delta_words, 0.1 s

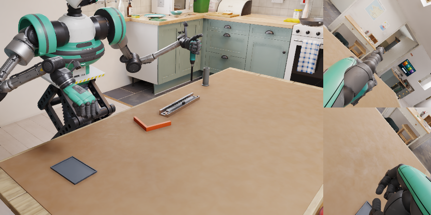R -259 483 972, 0 100 0, 93 0 -36, 1, tips 17 35 106, 18 59 108, 6 43 74, -10 40 66, -21 39 59. L 151 345 1565, -39 -2 -92, -92 2 39, 0, tips 65 -95 79, 21 -43 78, 5 -43 79, -11 -36 77, -29 -49 76. Base. Camera 658, 0 41 91, 100 -1 0

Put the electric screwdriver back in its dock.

R right 0 close 1t500500500i500499500m500500500l500500500 L right 27 up 8 away 39 ccw 8t499500500i500501497m500500498r500499496l500500500
